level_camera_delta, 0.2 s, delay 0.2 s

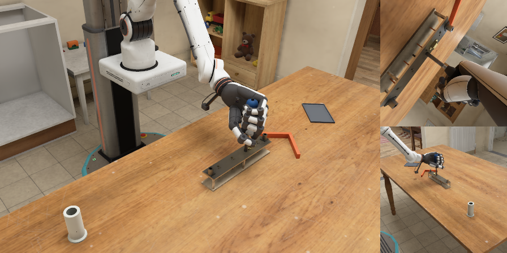R 172 561 788, -11 20 -97, 97 22 -7, 0, tips 49 92 145, 29 58 91, 8 55 94, -14 49 88, -29 46 85. Base. Camera 717, 1 55 84, 100 -1 0

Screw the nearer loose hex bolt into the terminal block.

R500503500498501500500t500501499i501510496m500510489r498508486l499508481 B500500500
